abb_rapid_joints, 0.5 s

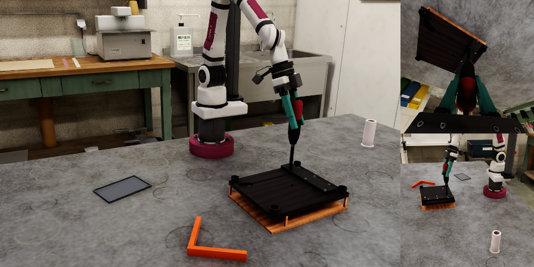R joints -10 6 122 4 37 -38, 375 96 211, 33 18 -93, -48 88 0, 34. Camera 1182 -538 537, -87 36 -34, 38 92 0
MoveAbsJ [-10.0,5.9,122.1,3.9,36.8,-38.0], vmax, fine, tool0;
g_MoveTo 33.9;

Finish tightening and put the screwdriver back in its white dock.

MoveAbsJ [-9.5,5.7,121.4,4.5,38.4,-41.6], vmax, fine, tool0;
g_MoveTo 0.0;
